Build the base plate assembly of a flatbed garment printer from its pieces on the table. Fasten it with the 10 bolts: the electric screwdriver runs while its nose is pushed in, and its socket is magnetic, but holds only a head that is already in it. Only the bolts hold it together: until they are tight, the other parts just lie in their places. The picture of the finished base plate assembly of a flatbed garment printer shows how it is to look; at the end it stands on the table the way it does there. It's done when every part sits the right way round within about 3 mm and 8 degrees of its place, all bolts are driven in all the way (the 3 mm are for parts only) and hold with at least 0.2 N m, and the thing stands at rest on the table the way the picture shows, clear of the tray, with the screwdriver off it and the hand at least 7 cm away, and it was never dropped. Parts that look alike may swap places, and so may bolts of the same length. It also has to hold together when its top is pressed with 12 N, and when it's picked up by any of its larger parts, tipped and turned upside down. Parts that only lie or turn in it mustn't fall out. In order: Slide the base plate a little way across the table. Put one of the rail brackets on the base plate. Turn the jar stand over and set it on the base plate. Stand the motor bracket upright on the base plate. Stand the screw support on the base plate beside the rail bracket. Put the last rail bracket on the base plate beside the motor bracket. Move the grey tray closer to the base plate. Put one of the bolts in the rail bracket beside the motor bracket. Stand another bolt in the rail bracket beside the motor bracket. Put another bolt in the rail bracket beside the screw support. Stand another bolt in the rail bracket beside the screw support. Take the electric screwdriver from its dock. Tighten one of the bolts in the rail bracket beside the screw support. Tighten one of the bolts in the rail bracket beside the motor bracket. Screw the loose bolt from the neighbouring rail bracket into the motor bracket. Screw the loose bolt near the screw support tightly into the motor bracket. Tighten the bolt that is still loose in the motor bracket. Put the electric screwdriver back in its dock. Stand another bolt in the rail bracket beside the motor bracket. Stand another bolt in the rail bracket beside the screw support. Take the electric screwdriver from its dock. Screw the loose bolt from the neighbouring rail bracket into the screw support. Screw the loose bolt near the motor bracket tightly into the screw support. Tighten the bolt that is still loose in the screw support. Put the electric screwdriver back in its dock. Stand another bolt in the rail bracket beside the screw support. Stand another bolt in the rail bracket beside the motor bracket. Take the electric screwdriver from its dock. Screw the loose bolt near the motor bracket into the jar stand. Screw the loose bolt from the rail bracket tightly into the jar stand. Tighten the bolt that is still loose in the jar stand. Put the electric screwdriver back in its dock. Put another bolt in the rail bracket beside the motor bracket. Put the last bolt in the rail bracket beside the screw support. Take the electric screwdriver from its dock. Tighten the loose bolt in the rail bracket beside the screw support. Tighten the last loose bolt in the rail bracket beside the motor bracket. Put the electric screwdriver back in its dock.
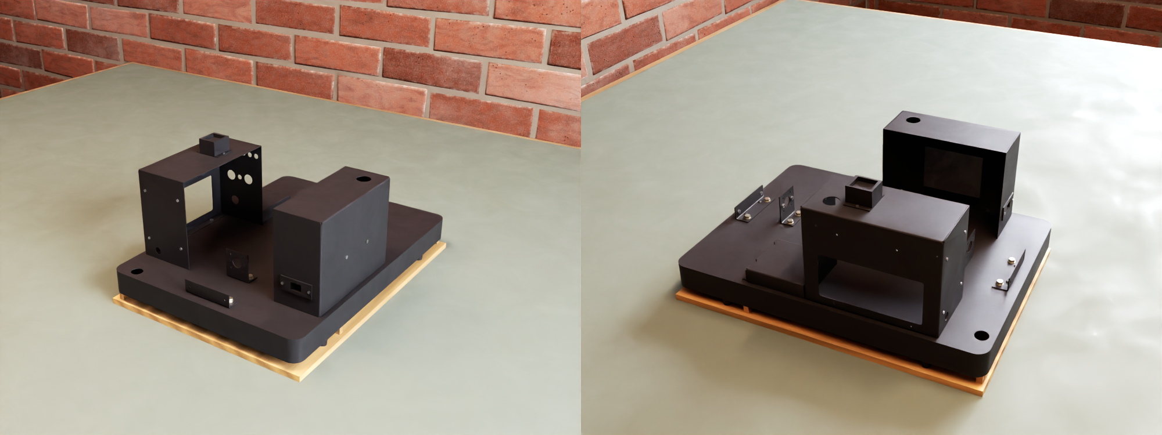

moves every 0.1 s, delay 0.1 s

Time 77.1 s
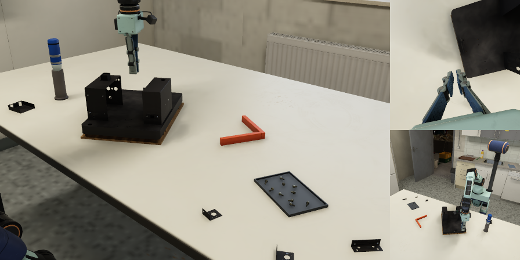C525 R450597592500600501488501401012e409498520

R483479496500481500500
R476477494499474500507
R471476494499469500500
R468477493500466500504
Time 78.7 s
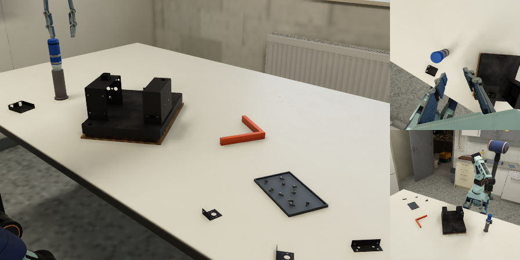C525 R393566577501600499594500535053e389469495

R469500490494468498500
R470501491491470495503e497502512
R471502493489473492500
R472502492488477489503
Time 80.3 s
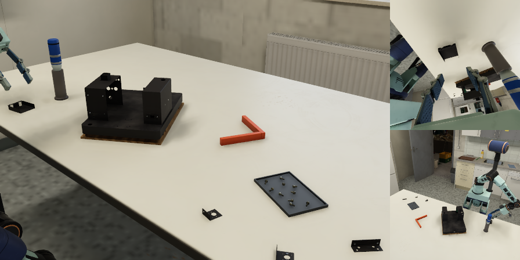C525 R359606567558571461555500583069e367501546

R499507500500500499500
hold
hold
hold
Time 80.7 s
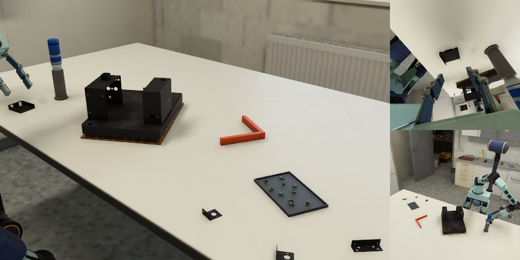C525 R359608567559571461555500583069e367502547

hold
hold
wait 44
R500504500
R500508500e502507504
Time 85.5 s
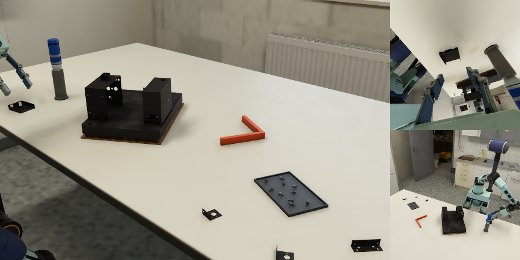C525 R359609567559571461555500583069e367503547

R499514500
R499518499500499500500
R499516500
R499512500
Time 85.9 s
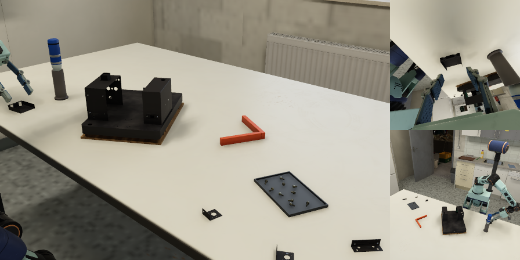C525 R359615567559571462554500584069e366507550

R500506500
R500502500
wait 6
R500501500
R501502500
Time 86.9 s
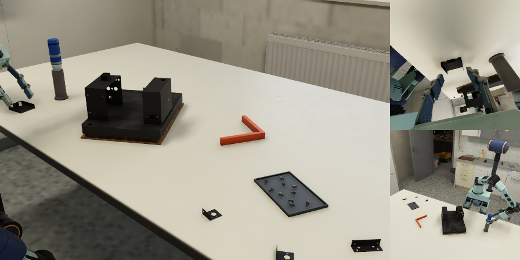C525 R358617567559571462554500584069e366508551

R501505500
R501507500
R500508500
R499508500
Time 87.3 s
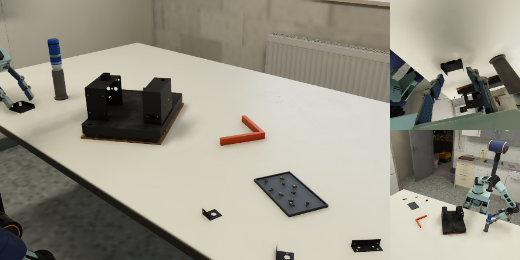C525 R359619567559571462555500584069e366510551

R499508500
R500505500
R500503500
hold
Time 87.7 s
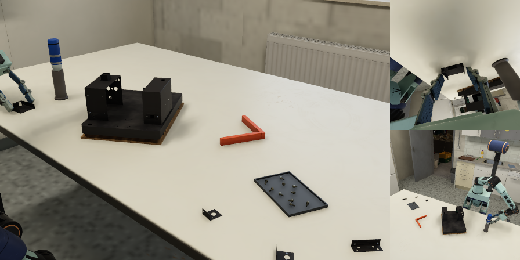C525 R359622567559571462555500584069e365512552

hold
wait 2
R500500500500500500480
hold
hold
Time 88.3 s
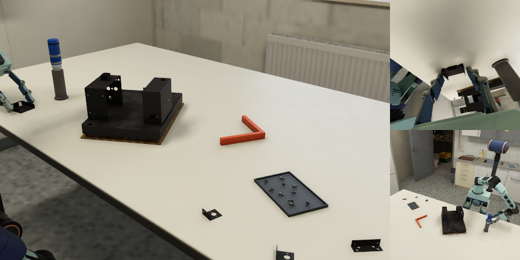C525 R359622567559571462555500584056e365512552

hold
hold
hold
R500500500500500500490
hold
